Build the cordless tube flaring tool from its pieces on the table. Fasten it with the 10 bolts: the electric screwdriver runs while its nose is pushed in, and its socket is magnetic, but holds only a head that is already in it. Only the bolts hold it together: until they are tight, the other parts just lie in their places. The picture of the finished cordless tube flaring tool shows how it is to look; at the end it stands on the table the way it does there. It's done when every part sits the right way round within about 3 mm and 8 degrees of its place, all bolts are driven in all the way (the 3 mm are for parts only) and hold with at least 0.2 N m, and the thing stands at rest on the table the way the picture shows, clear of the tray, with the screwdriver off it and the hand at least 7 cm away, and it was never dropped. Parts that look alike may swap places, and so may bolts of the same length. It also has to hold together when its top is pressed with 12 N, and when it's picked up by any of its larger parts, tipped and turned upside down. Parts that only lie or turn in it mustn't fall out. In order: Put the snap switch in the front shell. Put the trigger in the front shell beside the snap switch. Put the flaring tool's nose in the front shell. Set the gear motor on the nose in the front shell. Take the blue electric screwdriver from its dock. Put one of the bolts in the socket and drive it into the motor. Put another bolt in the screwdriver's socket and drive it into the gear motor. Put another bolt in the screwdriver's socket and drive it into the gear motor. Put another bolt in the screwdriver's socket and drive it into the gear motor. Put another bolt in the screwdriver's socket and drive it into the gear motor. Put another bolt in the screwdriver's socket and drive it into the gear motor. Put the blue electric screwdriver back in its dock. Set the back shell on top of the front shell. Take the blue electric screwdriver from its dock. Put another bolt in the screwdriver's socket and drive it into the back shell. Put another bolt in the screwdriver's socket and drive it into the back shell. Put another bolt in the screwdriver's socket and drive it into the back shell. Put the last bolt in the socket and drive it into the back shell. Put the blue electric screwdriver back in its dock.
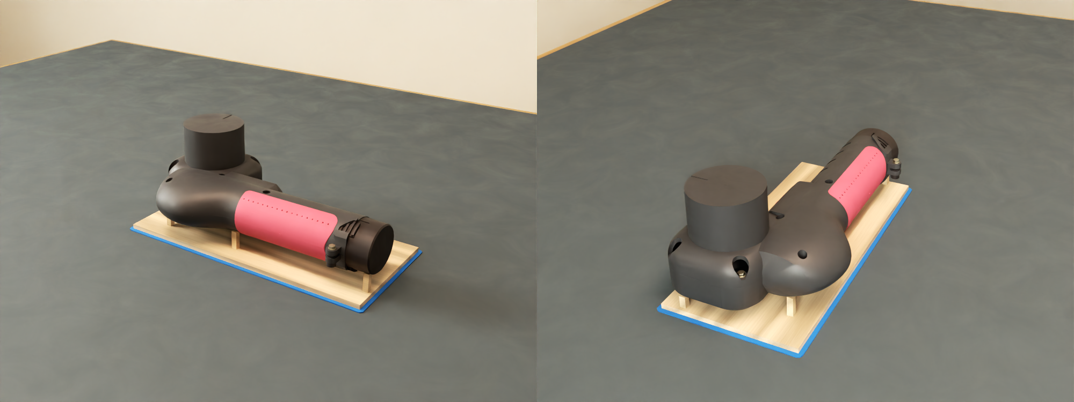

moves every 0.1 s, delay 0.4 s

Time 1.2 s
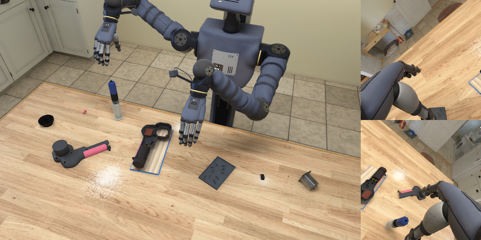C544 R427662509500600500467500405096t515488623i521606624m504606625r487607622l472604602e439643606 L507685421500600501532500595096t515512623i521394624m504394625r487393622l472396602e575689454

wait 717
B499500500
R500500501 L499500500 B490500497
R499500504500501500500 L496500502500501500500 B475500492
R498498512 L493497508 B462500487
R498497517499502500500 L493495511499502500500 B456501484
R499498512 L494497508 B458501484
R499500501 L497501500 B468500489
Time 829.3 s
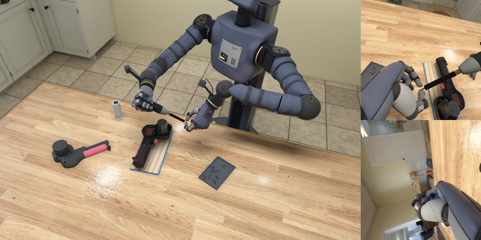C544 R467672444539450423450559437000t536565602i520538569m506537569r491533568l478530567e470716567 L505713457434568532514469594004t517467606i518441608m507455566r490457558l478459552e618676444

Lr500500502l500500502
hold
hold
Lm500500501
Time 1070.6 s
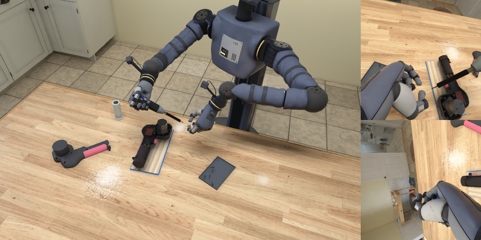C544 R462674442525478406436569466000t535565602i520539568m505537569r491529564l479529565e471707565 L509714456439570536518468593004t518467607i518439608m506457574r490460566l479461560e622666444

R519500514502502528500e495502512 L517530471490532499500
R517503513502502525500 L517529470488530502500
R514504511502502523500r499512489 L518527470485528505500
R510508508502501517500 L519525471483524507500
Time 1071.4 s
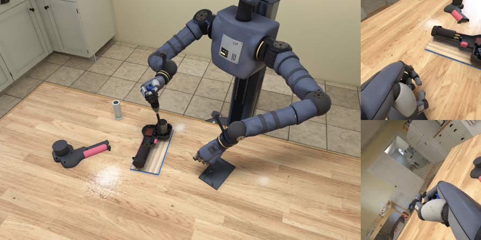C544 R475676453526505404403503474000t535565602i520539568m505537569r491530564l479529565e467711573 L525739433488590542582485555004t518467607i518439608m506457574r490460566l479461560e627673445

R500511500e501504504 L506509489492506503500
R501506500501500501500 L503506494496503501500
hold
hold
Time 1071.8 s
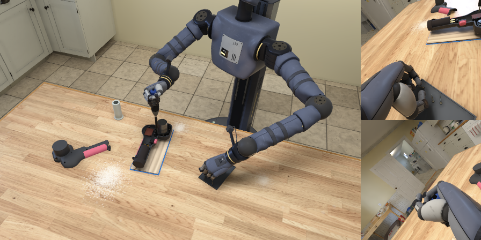C544 R476685454524507403403495475000t535565602i520539568m505537569r491530565l479529565e469716577 L532749419488597521594504533004t518467607i518439608m506457574r490460566l479461560e631680447

Rl500510484
hold
hold
hold
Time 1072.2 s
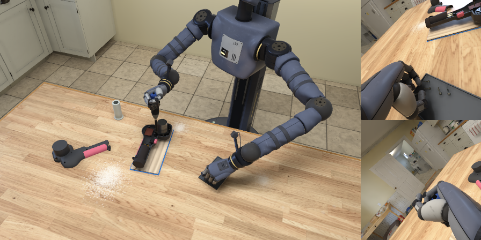C544 R476688454524507403403495475000t535565602i520539568m505537569r491530565l478529565e469717577 L533751416487598516596508529004t518467607i518439608m506457574r490460566l479461560e631681447

Rr499512491
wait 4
Rm501507484
hold
hold
Rm500507484
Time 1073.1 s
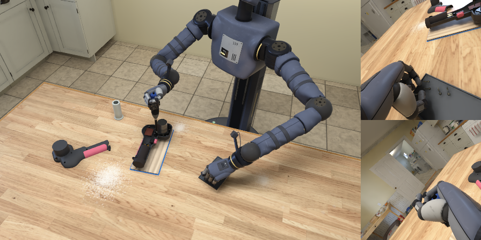C544 R476687454524507403403495475000t535565602i520539568m505537569r491530565l478529565e469717577 L533751417487598516596508529004t518467607i518439608m506457574r490460566l479461560e631681447

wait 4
Rl500510483
Rt498505496
hold
hold
hold
Rt499505497r498512491
Rl500511484
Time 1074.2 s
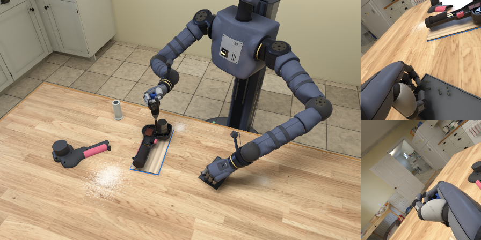C544 R476687454524507403403495475000t535566601i520539568m506537569r491530565l479529565e469717577 L533751417487598516596508529004t518467607i518439608m506457574r490460566l479461560e631681447

Rm499507484
hold
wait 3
Rr499512491
Rt498504498
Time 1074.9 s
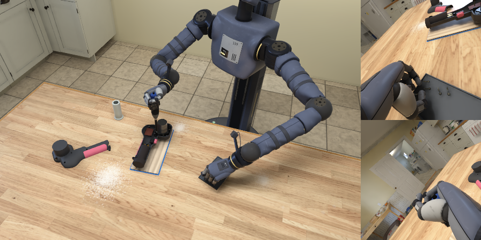C544 R476687454524507403403495475000t536566601i520539568m505537569r491530565l479529565e469717577 L533751417487598516596508529004t518467607i518439608m506457574r490460566l479461560e631681447

hold
Rm500507483
hold
hold
Rl499511485
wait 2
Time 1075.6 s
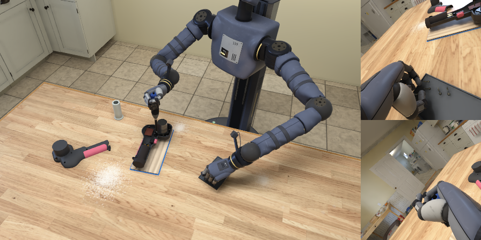C544 R476687454524507403403495475000t535565602i520539568m505537569r491530565l479529565e469717577 L533751417487598516596508529004t518467607i518439608m506457574r490460566l479461560e631681447

hold
hold
hold
Rm501507483
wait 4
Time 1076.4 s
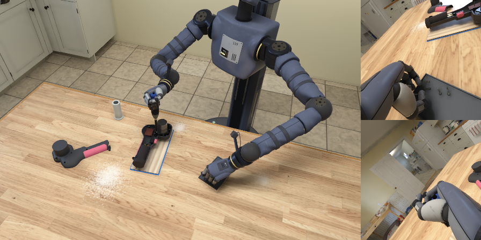C544 R476687454524507403403495475000t535565602i520539568m506537569r491531565l479529565e469717577 L533751417487598516596508529004t518467607i518439608m506457574r490460566l479461560e631681447

hold
Rm500507483
Rt499504498
hold
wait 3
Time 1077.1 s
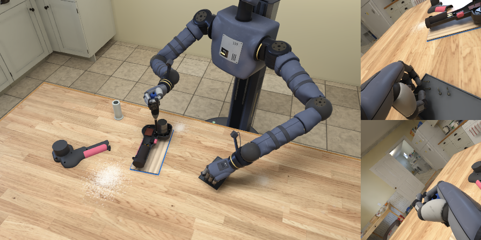C544 R476687454524507403403495475000t535565602i520539568m506537569r491531565l479529565e469717577 L533751417487598516596508529004t518467607i518439608m506457574r490460566l479461560e631681447

hold
hold
hold
Rl499510484
Rt499505497m499507483
Rr498512490
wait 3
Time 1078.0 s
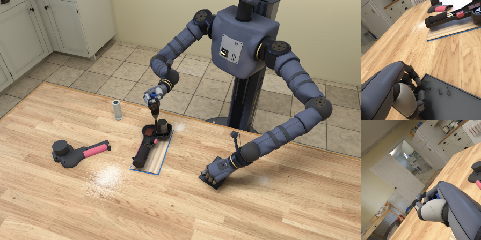C544 R476687454524507403403495475000t536565602i520539568m505537569r491531565l478529565e469717577 L533751417487598516596508529004t518467607i518439608m506457574r490460566l479461560e631681447

Rt498505497m500507483l500511484
hold
hold
hold
Rr499512491
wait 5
Rm501507483
hold
hold
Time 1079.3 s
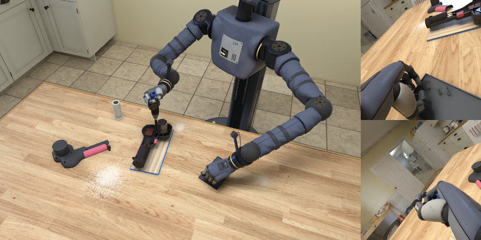C544 R476687454524507403403495475000t535565602i520539568m505537569r491531565l479529565e469717577 L533751417487598516596508529004t518467607i518439608m506457574r490460566l479461560e631681447

Rt499505496r499512490
hold
Rm500507483
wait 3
Rt498504498
hold
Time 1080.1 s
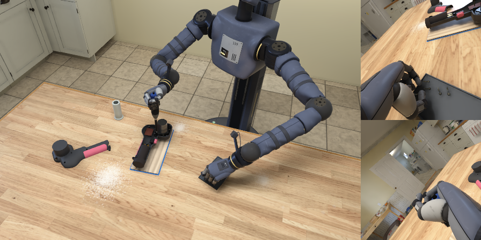C544 R476687454524507403403495475000t536566601i520539568m506537569r491530565l479529565e469717577 L533751417487598516596508529004t518467607i518439608m506457574r490460566l479461560e631681447

hold
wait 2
R501500501 L500501500
R503503504 L498506500500500501500
R505505506 L496511501
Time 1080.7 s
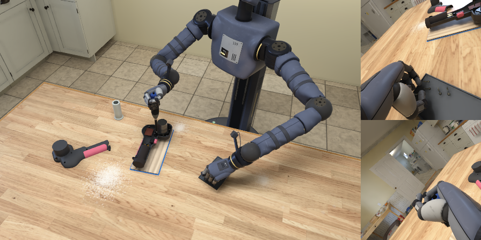C544 R476687454524507403403495475000t535566601i520539568m506537569r491530565l479529565e469717577 L533751417487598516596508529004t518467607i518439608m506457574r490460566l479461560e631681447

R506505505m499507483 L496513501
R505504503r498512491 L497511501
L499509500
R501500501 L500506500
Rm500507483
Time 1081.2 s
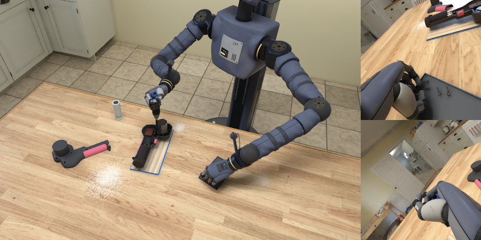C544 R478689456524507403403495475000t535565601i520539568m506537569r491530565l479529565e470719579 L532754417487598516595508529004t518467607i518439608m506457574r490460566l479461560e629683447

Rt499504498 L500504500t499501501
hold
hold
Lt499501502
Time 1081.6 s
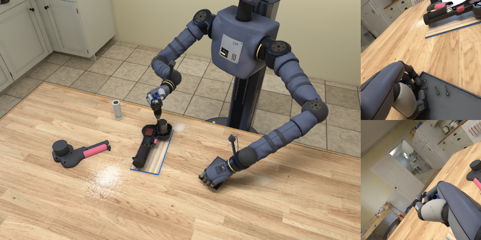C544 R479690456524507403403495475000t535565602i520539568m505537569r491531565l479529565e470719579 L532757417486598516595509529003t518466606i518439608m506457574r490460566l479461560e629684447

hold
Lt499502502
hold
hold
Rr499512490 Lt498502503
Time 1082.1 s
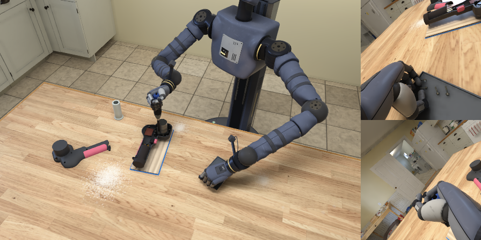C544 R479690456525507403403494475000t535565602i520539568m505537569r491531565l479529565e470719579 L531757416487598516595509529004t518467605i518439608m506457574r490460566l479461560e628684447

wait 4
Rm501507483
hold
hold
Rm500507483
hold
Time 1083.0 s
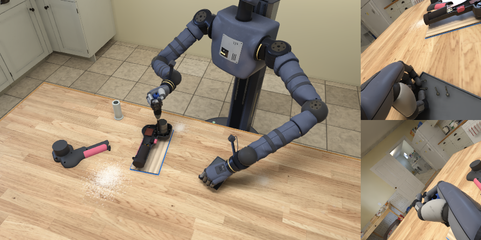C544 R479690456525507403403494475000t536565602i520539568m506537569r491530565l479529565e470719579 L531757417487598516595508529004t518467606i518439608m506457574r490460566l479461560e628684447

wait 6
Rt498505497 Lt498502503
hold
hold
Lt498502502
hold
hold
R500500500
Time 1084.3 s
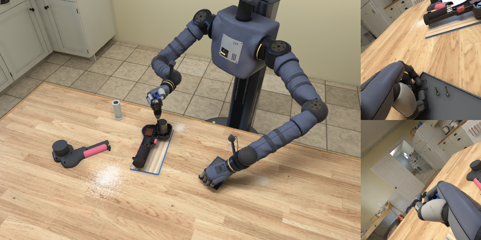C544 R479690456525507403403494475000t535565602i520539568m506537569r491530565l479529565e470719579 L531757417486598516595509529004t518467607i518439608m506457574r490460566l479461560e628684447

R500501500
R500502500 Lt498502501
R500502500
R501501499
R502501500m499507483
hold
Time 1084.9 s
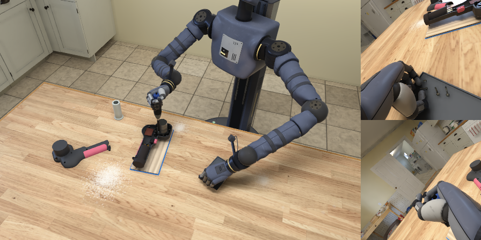C544 R479690457525507403403494475000t535565602i520539568m506537569r491530565l479529565e470720579 L531757417487598516595508529004t517467607i518439608m506457574r490460566l479461560e628684447

R500500501
R499500501m500507483
R498501500
Lt498502502
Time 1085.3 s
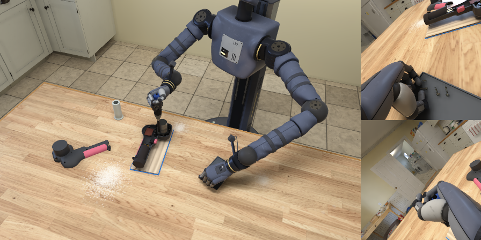C544 R479691457525507403403494475000t535565602i520539568m505537569r491530565l479529565e471720579 L531757417487598516595508529004t517467606i518439608m506457574r490460566l479461560e628684447

R500501499
R502500498
R503500499t499505497
R502499501r498512491
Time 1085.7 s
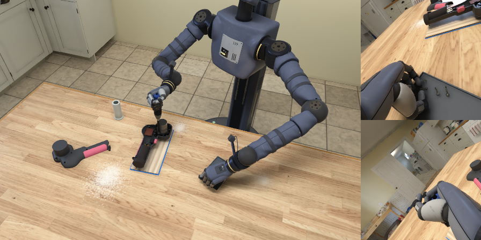C544 R479691457525506403403494475000t535565602i520539568m505537569r491530565l479529565e471720580 L531757417487598516595508529004t517467606i518439608m506457574r490460566l479461560e628684447

R501499502
R499500502e496496502 Lt498502501
R498500500i500506485
R498500499
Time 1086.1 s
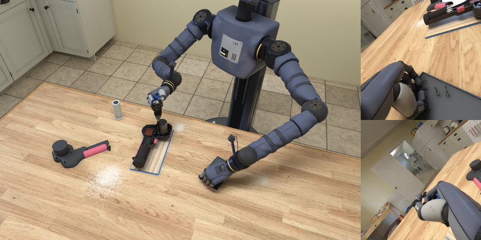C544 R479691457525507403403494475000t535565602i520539568m505537569r491531565l479529565e471721580 L531757417487598516595508529004t517467606i518439608m506457574r490460566l479461560e628684447

R499500499 Lt498501501
R500500499r499512490
R501501499
hold
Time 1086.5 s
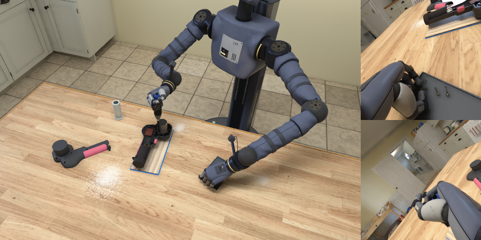C544 R479691457525506403403494475000t536565602i520539568m505537569r491531565l479529565e470720580 L531757417487598516595508529005t517468606i518439608m506457574r490460566l479461560e628684447

Lt499501501
hold
hold
Lt499500501
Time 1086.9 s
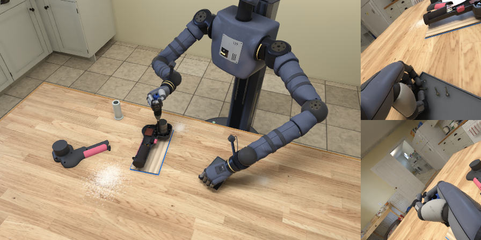C544 R479691457525507403403494475000t536565602i520539568m505537569r491531565l479529565e471720580 L531757417487598516595508529004t517467605i518439608m506457574r490460566l479461560e628684447

Lt499500500
Rm501507483
hold
R500499500
Rt498505497m500507483l499510484
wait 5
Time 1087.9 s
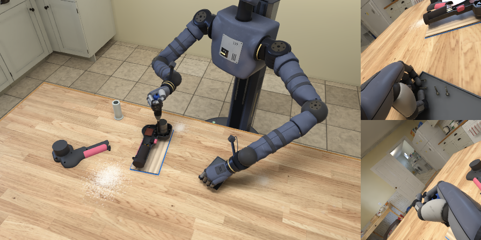C544 R479691457525507403403494475000t535565602i520539568m506537569r491531565l478529565e470720580 L531757416487598516595509529004t517467604i518439608m506457574r490460566l479461560e628684447

Rl500510484
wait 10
Ri500506486
hold
hold
hold
Rm499507483l500511484
hold
Rt499505496
Rm500507483
hold
hold
hold
hold
Rt499505498
hold
hold
Rt498505497
R500500500 Lt500497502i501505500
R499501501501500499500l500510484 Li500505500
R498503501501500498500 Li500505500
R498503501 Lt500498502i500505500
R499503500 Li501505500
R499502500 Lt500499501
R500501499 Lt500498501
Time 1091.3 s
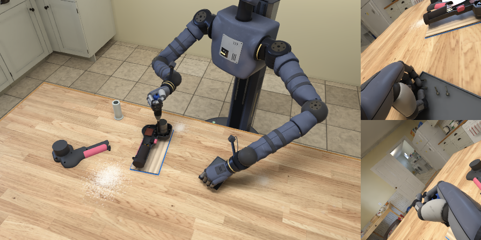C544 R479692457525506403403494475000t535565602i520539568m505537569r491531565l479529565e471721580 L531757416486598516595509529000t518464605i519443608m506457574r490460566l479461560e628684447

hold
R501500499 Lt500502501
R501500500 Lt500498499i501505497m500500499r500500499l500500499
R501500502m501507483 L500502501t501493496i502510494m500500497r500500497l500500498
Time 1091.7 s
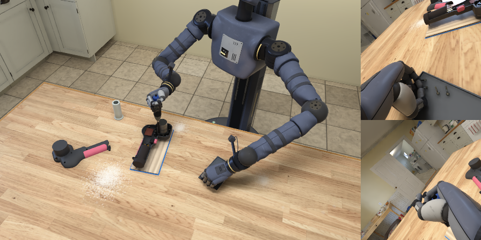C544 R478693457525506403403495475000t535565602i520539568m505537569r491531565l479529565e471721581 L531757416486598516595509529000t518462605i519448608m506457574r490460566l479461560e628684447

R500500503 L500497501t501488493i502513491l501500497e500495499
L500492501m500500497r500500497
R498501502 L501488500t502486493m500500497r500500497l501499497
Rm500507483 L501487500m500500497
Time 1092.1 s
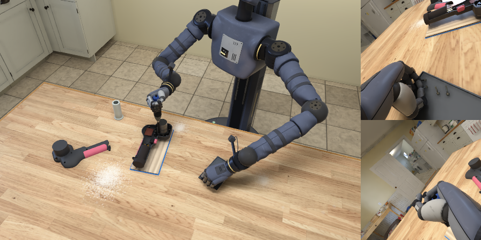C544 R479693457525506403403495475000t535565602i520539568m505537569r491531565l479529565e471721581 L531757416486598516595509529000t518462605i520449608m506457574r490460565l479461559e628684447

R498501501l499510484 L500488501m500500497r500500497l500500498
R499501499e498496500 L499492502i502513491m500500497r500499497l500500498
R499501498 L499496501m500500497l500500498
R500501498 Lm500500497r500499497l500499498
